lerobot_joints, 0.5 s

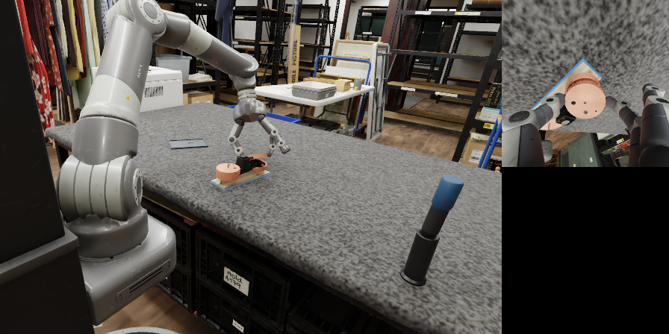R joints -44 40 -46 85 -23 93 31, 601 36 74, -18 -38 -91, 55 -80 23, 69, tips 0 -47 176, 30 106 171, 0 45 178, -30 95 176. Torso joints 534. Base. Camera -186 -488 427, 76 52 -40, 59 -81 7
{"j1.pos": -43.7, "j2.pos": 39.8, "j3.pos": -45.7, "j4.pos": 84.6, "j5.pos": -22.6, "j6.pos": 93.0, "j7.pos": 31.2, "grip.pos": 45, "thumb_x.pos": 0.0, "thumb_y.pos": -47.5, "thumb_z.pos": 175.8, "index_x.pos": 30.3, "index_y.pos": 106.1, "index_z.pos": 171.5, "middle_x.pos": 0.0, "middle_y.pos": 44.9, "middle_z.pos": 177.8, "ring_x.pos": -30.3, "ring_y.pos": 94.8, "ring_z.pos": 176.2, "t1.pos": 533.8, "forward.pos": 0.0, "left.pos": 0.0, "turn_left.pos": 0.0}

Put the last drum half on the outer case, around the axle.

{"j1.pos": -41.4, "j2.pos": 33.9, "j3.pos": -44.6, "j4.pos": 89.6, "j5.pos": -14.9, "j6.pos": 85.7, "j7.pos": 31.3, "grip.pos": 36, "thumb_x.pos": 0.0, "thumb_y.pos": -41.3, "thumb_z.pos": 175.6, "index_x.pos": 30.3, "index_y.pos": 105.7, "index_z.pos": 171.7, "middle_x.pos": 0.0, "middle_y.pos": 35.1, "middle_z.pos": 176.8, "ring_x.pos": -30.3, "ring_y.pos": 94.7, "ring_z.pos": 176.3, "t1.pos": 533.8, "forward.pos": 0.1, "left.pos": 0.0, "turn_left.pos": 0.0}
